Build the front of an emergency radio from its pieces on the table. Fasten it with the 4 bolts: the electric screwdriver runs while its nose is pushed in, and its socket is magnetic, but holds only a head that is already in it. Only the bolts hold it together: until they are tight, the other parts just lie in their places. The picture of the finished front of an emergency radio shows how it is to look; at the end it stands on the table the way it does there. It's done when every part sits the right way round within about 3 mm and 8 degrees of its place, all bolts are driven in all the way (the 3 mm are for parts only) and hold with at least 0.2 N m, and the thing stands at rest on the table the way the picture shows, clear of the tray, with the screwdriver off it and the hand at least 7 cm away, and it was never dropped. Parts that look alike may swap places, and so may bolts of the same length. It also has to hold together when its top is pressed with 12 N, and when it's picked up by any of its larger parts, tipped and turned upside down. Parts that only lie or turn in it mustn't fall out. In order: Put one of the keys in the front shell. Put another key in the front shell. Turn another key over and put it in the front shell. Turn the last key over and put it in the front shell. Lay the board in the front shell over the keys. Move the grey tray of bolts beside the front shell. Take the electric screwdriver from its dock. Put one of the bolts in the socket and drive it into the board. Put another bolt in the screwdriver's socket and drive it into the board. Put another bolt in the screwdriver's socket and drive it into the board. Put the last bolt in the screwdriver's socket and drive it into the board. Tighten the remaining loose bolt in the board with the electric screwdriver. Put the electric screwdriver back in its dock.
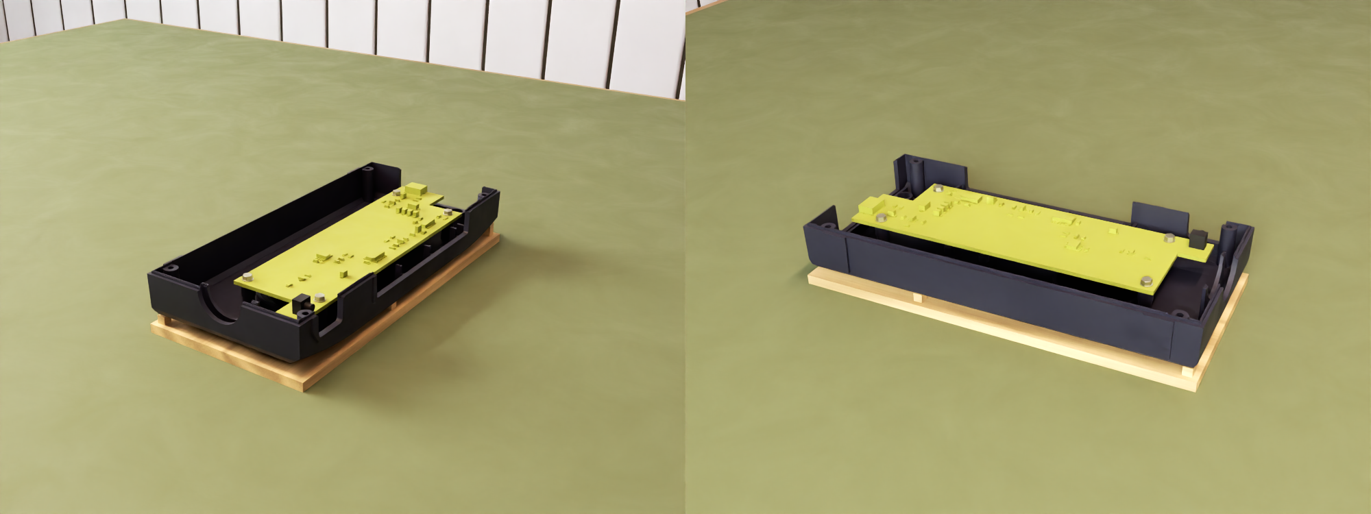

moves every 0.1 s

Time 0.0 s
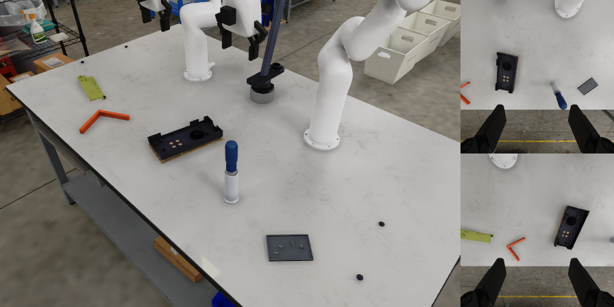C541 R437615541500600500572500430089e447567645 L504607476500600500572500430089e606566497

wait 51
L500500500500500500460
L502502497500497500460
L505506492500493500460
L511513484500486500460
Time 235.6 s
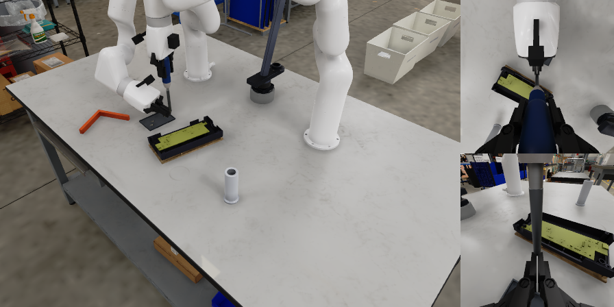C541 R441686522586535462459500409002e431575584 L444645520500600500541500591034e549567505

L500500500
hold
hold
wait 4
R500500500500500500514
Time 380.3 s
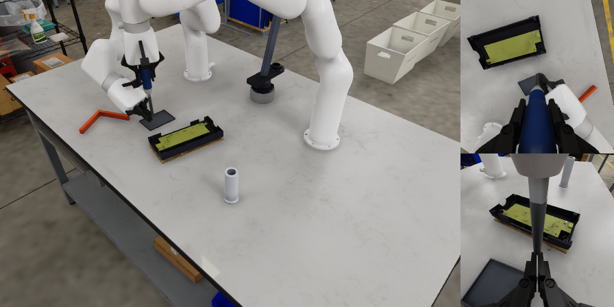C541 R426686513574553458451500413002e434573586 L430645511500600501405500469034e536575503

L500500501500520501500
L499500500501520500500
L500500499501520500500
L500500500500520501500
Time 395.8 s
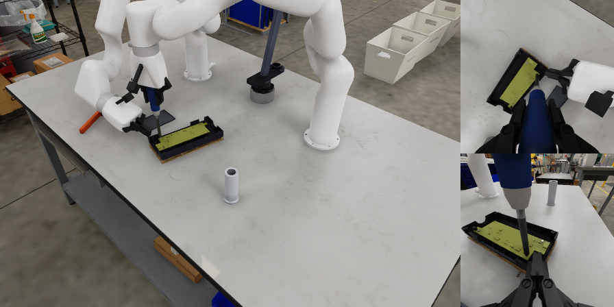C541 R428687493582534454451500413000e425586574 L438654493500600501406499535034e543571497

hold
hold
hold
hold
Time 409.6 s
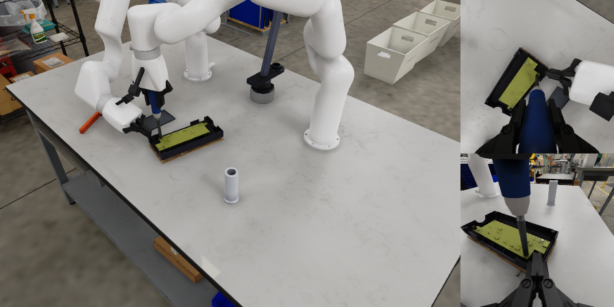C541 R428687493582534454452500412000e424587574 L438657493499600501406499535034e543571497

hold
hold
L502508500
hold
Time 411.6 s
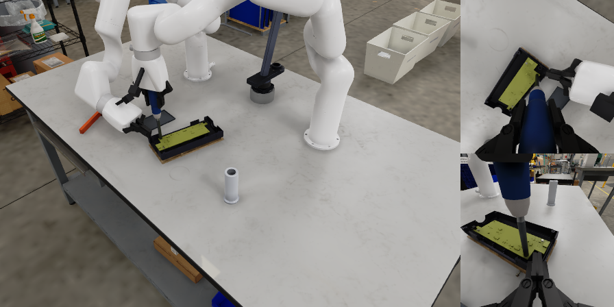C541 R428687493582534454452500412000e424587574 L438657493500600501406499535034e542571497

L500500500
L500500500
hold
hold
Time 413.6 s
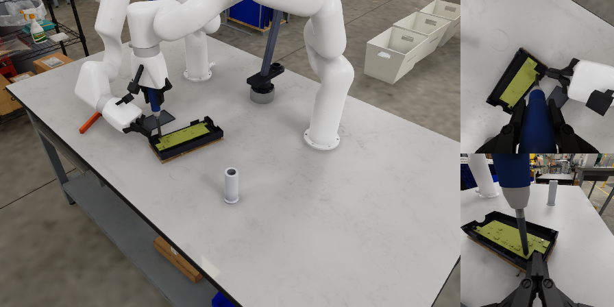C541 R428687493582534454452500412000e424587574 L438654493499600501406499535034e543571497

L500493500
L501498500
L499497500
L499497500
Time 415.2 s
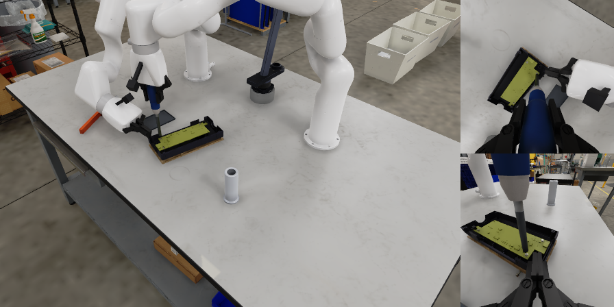C541 R428687493582534454452500412000e424587574 L438652493500600501406499535034e543571497

hold
hold
hold
hold
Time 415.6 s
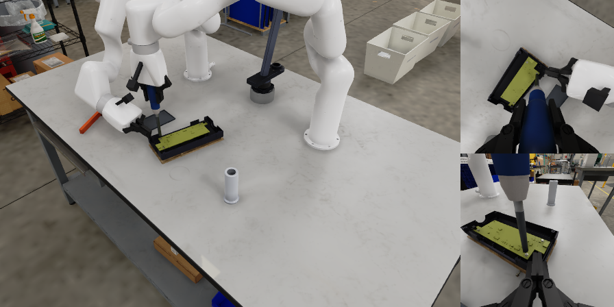C541 R428687493582534454452500412000e424587574 L438652493500600501406499535034e543571497

hold
hold
hold
hold
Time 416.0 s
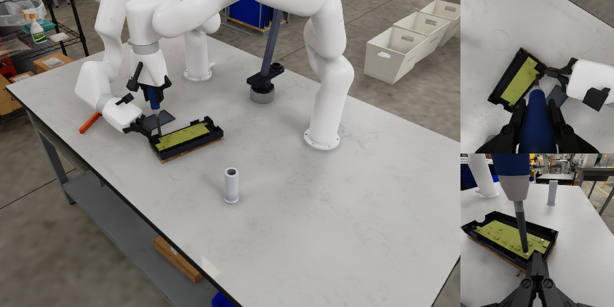C541 R428687493582534454452500412000e424587574 L438652493500600501406499535034e543571497

hold
hold
hold
hold
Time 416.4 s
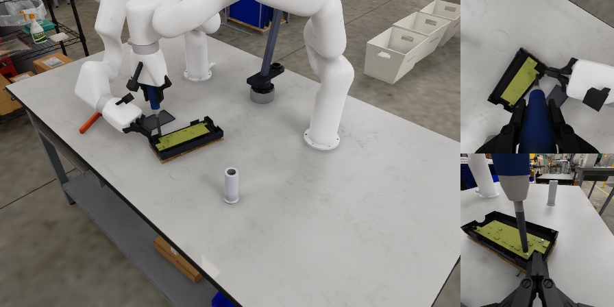C541 R428687493582534454452500412000e424587574 L438652493500600501406499535034e543571497

hold
hold
hold
hold
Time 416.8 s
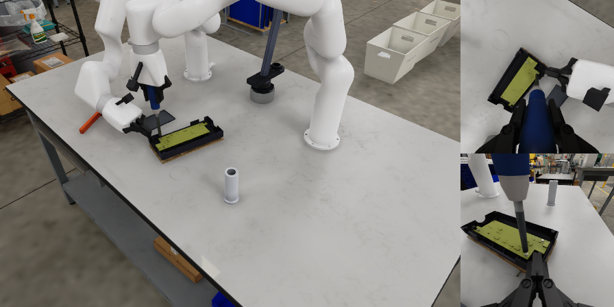C541 R428687493582534454452500412000e424587574 L438652493500600501406499535034e543571497

hold
hold
hold
hold
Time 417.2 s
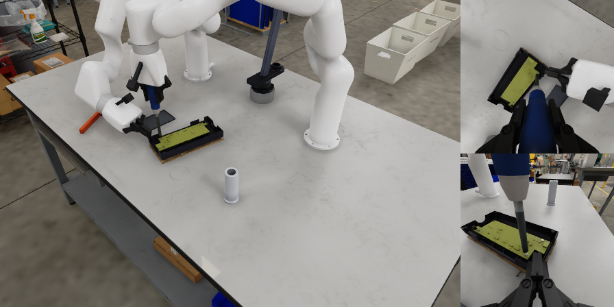C541 R428687493582534454452500412000e424587574 L438652493500600501406499535034e543571497

hold
hold
hold
hold
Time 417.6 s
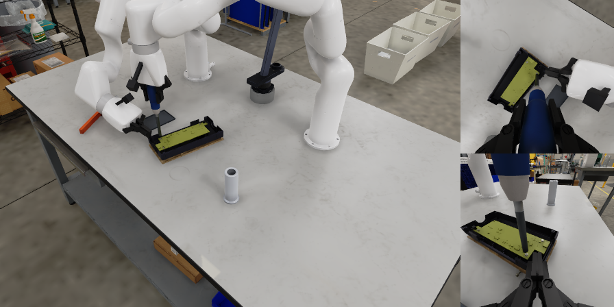C541 R428687493582534454452500412000e424587574 L438652493500600501406499535034e543571497

hold
hold
hold
hold
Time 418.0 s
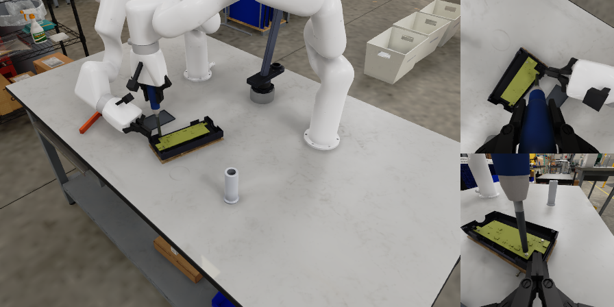C541 R428687493582534454452500412000e424587574 L438652493500600501406499535034e543571497

hold
hold
hold
hold
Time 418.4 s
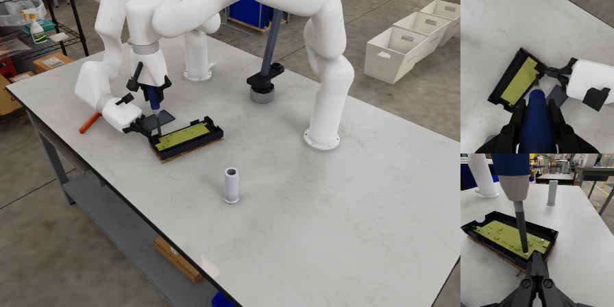C541 R428687493582534454452500412000e424587574 L438652493500600501406499535034e543571497

hold
hold
hold
hold
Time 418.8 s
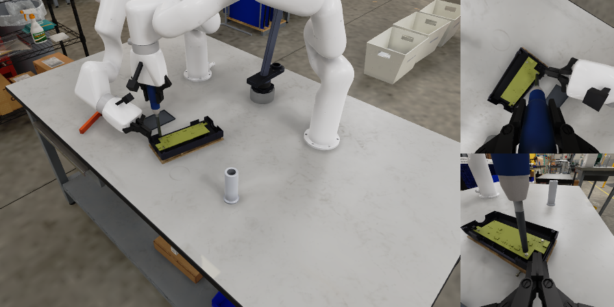C541 R428687493582534454452500412000e424587574 L438652493500600501406499535034e543571497

hold
hold
hold
hold
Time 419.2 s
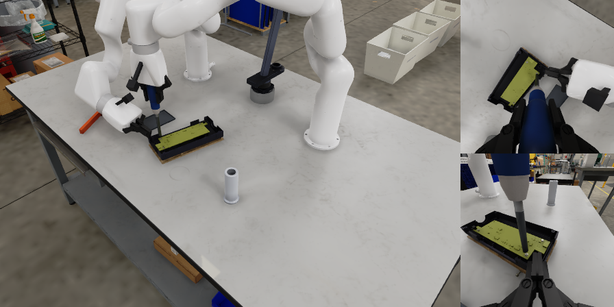C541 R428687493582534454452500412000e424587574 L438652493500600501406499535034e543571497

hold
hold
hold
hold
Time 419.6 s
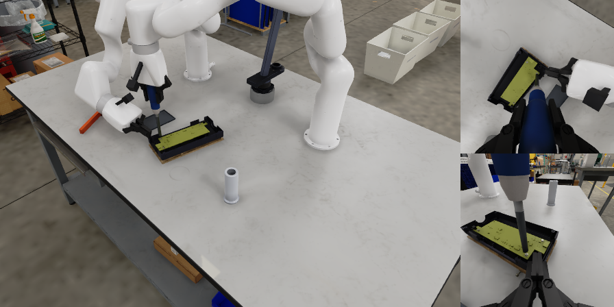C541 R428687493582534454452500412000e424587574 L438652493500600501406499535034e543571497

hold
R500501501500500500514 L500497500
R498494502 L500491500
R496487503503501502508 L499483498
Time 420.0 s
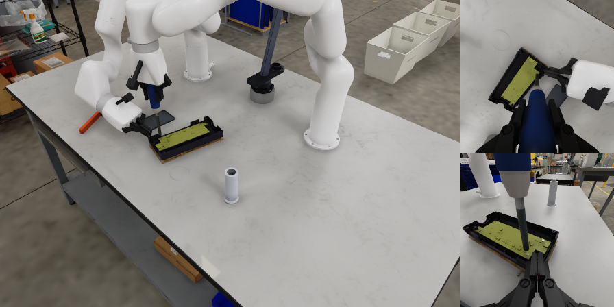C541 R427686494582534455452501413006e424587574 L438650493500600501406499535034e543570497

R496482504508502507500 L497477491
R501485506515503512500 L495475480
R506490507520505516500 L492474468
R506491506522507519500 L490472462
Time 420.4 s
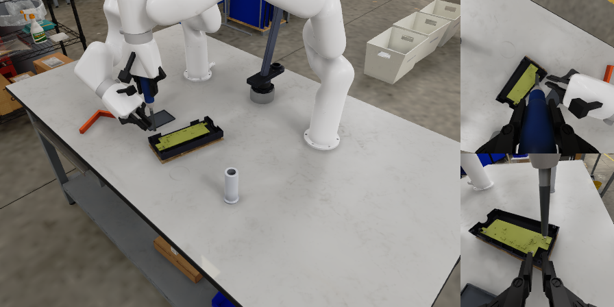C541 R428680496572557460446510417014e434576580 L435640484500600501406499535034e542571495

R508496508523508520500 L491474464
R508498509523509521500 L493478470
R509502508522509522500 L494483478
R506506508521510523500 L495489486
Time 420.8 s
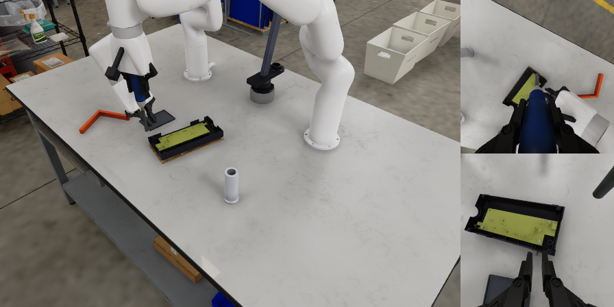C541 R431681499546585475432516429014e448568588 L433632472500600501406499535034e538574491

R506509507520511523500 L498496494
R505511506519512523500
R505514506517512523500 L500499500
R503516506514510521500
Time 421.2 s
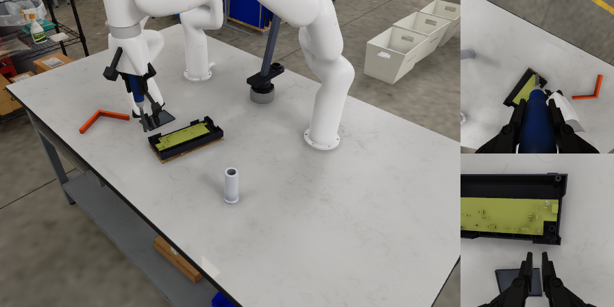C541 R432685502514599493417508445014e455567589 L432631471500600501406499535034e537575491

R503519503510508517500
R501521503507506512500
R501519502
R500513500
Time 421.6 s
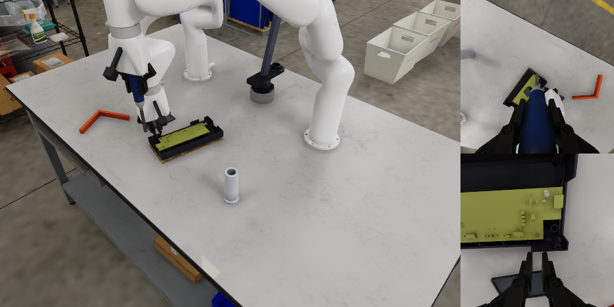C541 R433693503500600500413500451014e458569584 L432631471500600501406499535034e537575491

R500509501
hold
hold
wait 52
R500501500
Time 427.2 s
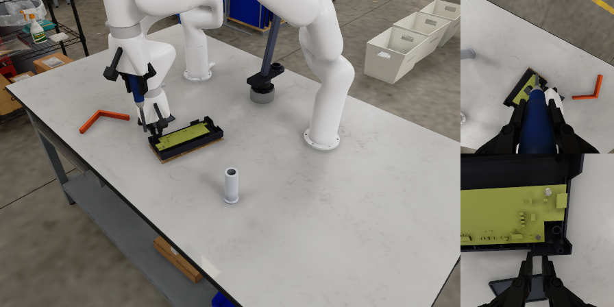C541 R433694503500600500413500451014e458570582 L432631471500600501406499535034e537575491

R499503499
R499505499
R499505499
R500505500
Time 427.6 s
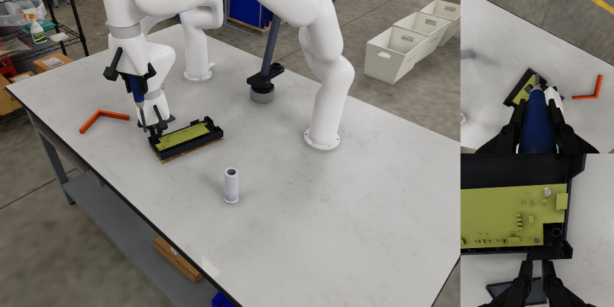C541 R433696503500600500413500451014e457570581 L432631471500600501406499535034e537575491

R500505500
R500505500
R500505500
R500504500
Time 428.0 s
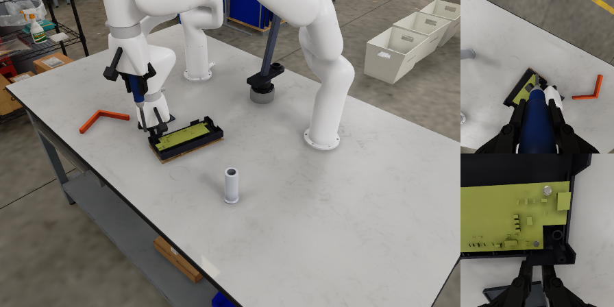C541 R432698503500600500413500451014e457571580 L432631471500600501406499535034e537575491

R501503500
R500503500
R500503500
R500503500
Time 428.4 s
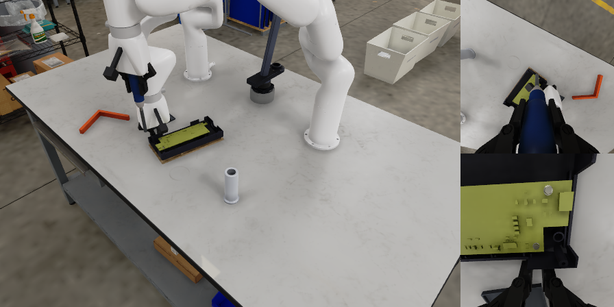C541 R432699503500600500413500451014e457571579 L432631471500600501406499535034e537575491

R500500500
hold
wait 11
R500500500500500500486
hold
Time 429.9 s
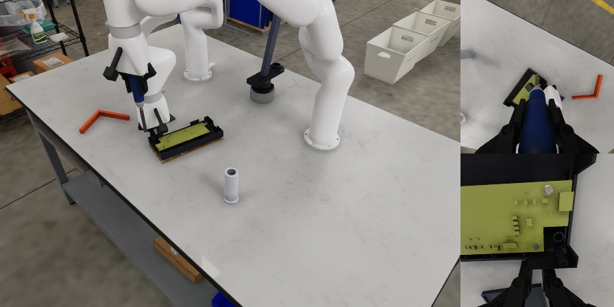C541 R432699503500600500413500451014e457571579 L432631471500600501406499535034e537575491

hold
hold
hold
hold
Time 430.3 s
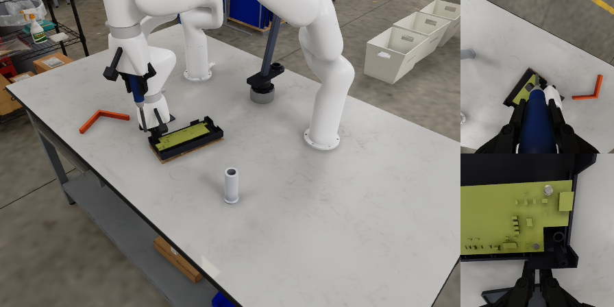C541 R432699503500600500413500451006e457571579 L432631471500600501406499535034e537575491

hold
hold
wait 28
R500497501
R500492502
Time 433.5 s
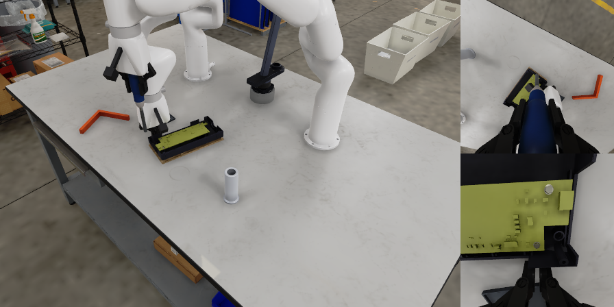C541 R432698503500600500413500451006e457571579 L432631471500600501406499535034e537575491

R499489504500503500500
R499491508501509500500
R499494511500515500500
R499497513500520500500
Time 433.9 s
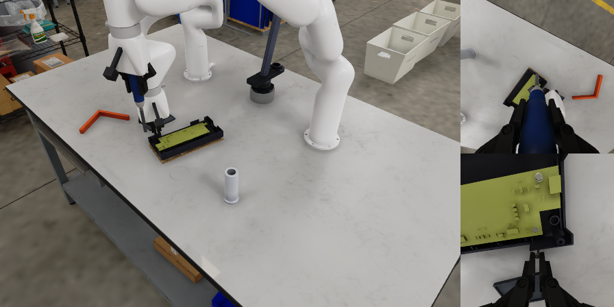C541 R432695506500600500406500465006e458569583 L432631471500600501406499535034e537575491

R499499514500523500500
R500500515500525500500
R500498515500526500500
R500499517501525500500
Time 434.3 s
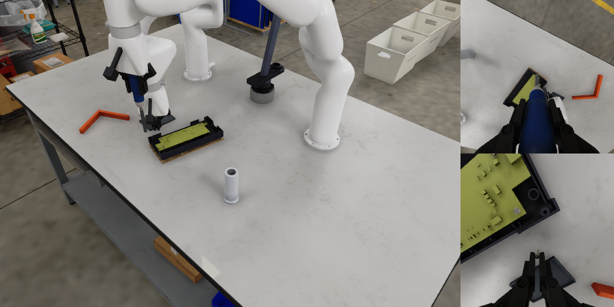C541 R432694513500600500400500500006e458567588 L432631471500600501406499535034e537575491

R500499516500525500500
R499500517500526500500
R499499516500525500500
R500500517501525500500
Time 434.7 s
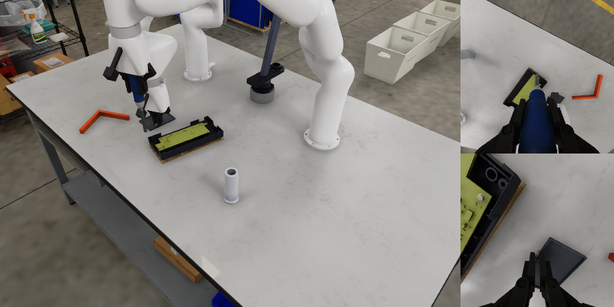C541 R432694520500600500407500536006e458565593 L432631471500600501406499535034e537575491

R500499516500526500500
R500499516500526500500
R500499516500525500500
R500500516500525500500
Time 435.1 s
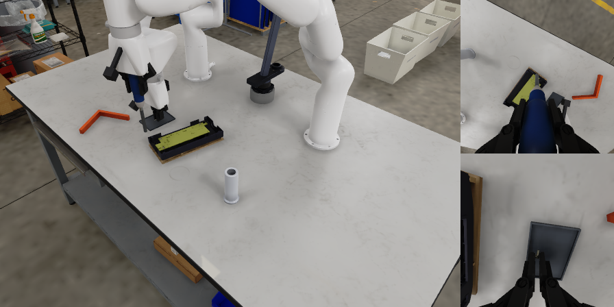C541 R432694526500600500427500568006e458563598 L432631471500600501406499535034e537575491

R500500515500523500500
R499501512500519500500
R500504510501514500500
R500507506501509500500
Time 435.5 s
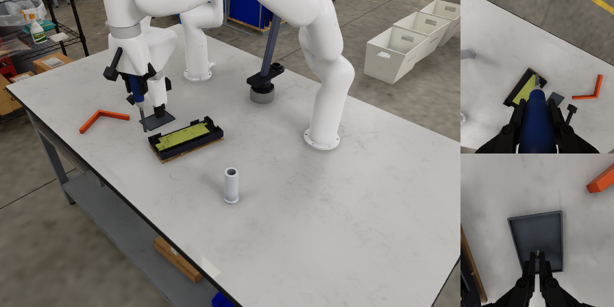C541 R431695531500600501446500584006e457562602 L432631471500600501406499535034e537575491

R500509503500505500500
R500508501
R500506500
hold
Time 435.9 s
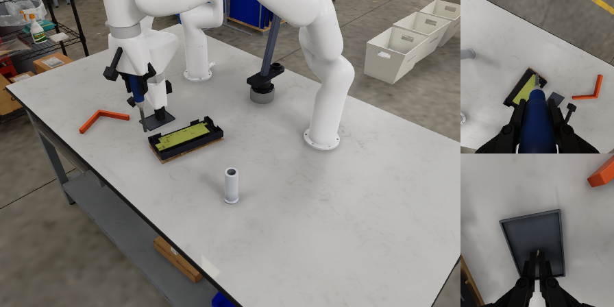C541 R431698532500600501449500586006e457563599 L432631471500600501406499535034e537575491

hold
hold
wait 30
R500500500500500500514
R500500500500500500506
